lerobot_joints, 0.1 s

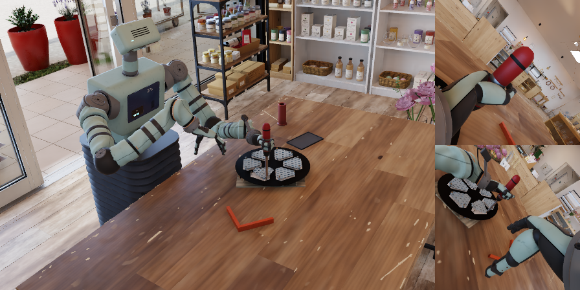R joints 71 49 -36 110 94 -101 60, 541 -100 217, 1 0 -100, 82 57 1, 81, tips 13 -11 103, 18 87 105, 3 89 105. L joints 42 13 -11 88 38 -29 93, 678 48 191, 41 -91 4, -91 -41 9, 0, tips 29 -54 86, 16 -31 58, 5 -31 57. Torso joints 184. Base. Camera 1442 -1170 1007, -55 68 -48, 80 60 -7
{"right_j1.pos": 71.3, "right_j2.pos": 49.3, "right_j3.pos": -35.8, "right_j4.pos": 110.0, "right_j5.pos": 94.1, "right_j6.pos": -100.9, "right_j7.pos": 60.3, "right_grip.pos": 100, "right_thumb_x.pos": 13.0, "right_thumb_y.pos": -10.5, "right_thumb_z.pos": 103.0, "right_index_x.pos": 17.6, "right_index_y.pos": 87.4, "right_index_z.pos": 104.8, "right_middle_x.pos": 3.1, "right_middle_y.pos": 89.1, "right_middle_z.pos": 105.3, "left_j1.pos": 42.2, "left_j2.pos": 12.6, "left_j3.pos": -11.0, "left_j4.pos": 88.2, "left_j5.pos": 38.2, "left_j6.pos": -29.0, "left_j7.pos": 93.2, "left_grip.pos": 0, "left_thumb_x.pos": 29.2, "left_thumb_y.pos": -53.7, "left_thumb_z.pos": 86.2, "left_index_x.pos": 16.5, "left_index_y.pos": -30.7, "left_index_z.pos": 57.8, "left_middle_x.pos": 4.7, "left_middle_y.pos": -30.5, "left_middle_z.pos": 56.5, "t1.pos": 184.1, "forward.pos": 0.0, "left.pos": 0.0, "turn_left.pos": 0.0}

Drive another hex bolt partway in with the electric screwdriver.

{"right_j1.pos": 71.3, "right_j2.pos": 49.3, "right_j3.pos": -35.8, "right_j4.pos": 110.0, "right_j5.pos": 94.1, "right_j6.pos": -100.9, "right_j7.pos": 60.3, "right_grip.pos": 100, "right_thumb_x.pos": 13.2, "right_thumb_y.pos": -10.6, "right_thumb_z.pos": 103.0, "right_index_x.pos": 17.6, "right_index_y.pos": 88.8, "right_index_z.pos": 104.0, "right_middle_x.pos": 3.1, "right_middle_y.pos": 89.3, "right_middle_z.pos": 105.2, "left_j1.pos": 42.4, "left_j2.pos": 12.5, "left_j3.pos": -11.1, "left_j4.pos": 88.3, "left_j5.pos": 38.1, "left_j6.pos": -28.9, "left_j7.pos": 93.4, "left_grip.pos": 0, "left_thumb_x.pos": 28.4, "left_thumb_y.pos": -55.5, "left_thumb_z.pos": 85.4, "left_index_x.pos": 18.2, "left_index_y.pos": -38.3, "left_index_z.pos": 47.5, "left_middle_x.pos": 4.5, "left_middle_y.pos": -38.5, "left_middle_z.pos": 49.6, "t1.pos": 184.0, "forward.pos": 0.2, "left.pos": -0.2, "turn_left.pos": 0.0}
